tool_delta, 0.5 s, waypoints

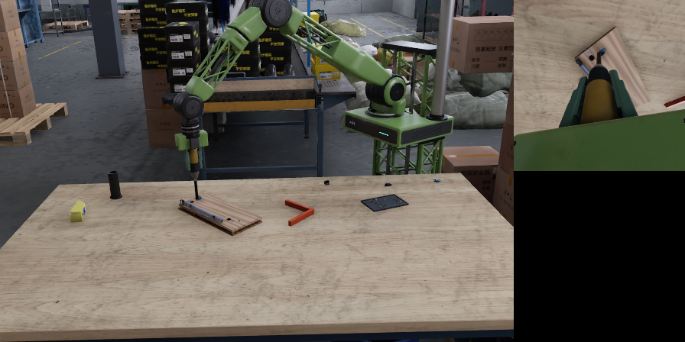R -255 694 1807, 2 100 -2, 92 -1 40, 34. Base. Camera 845, -1 37 93, 100 3 0

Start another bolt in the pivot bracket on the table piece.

R500500499500500500489
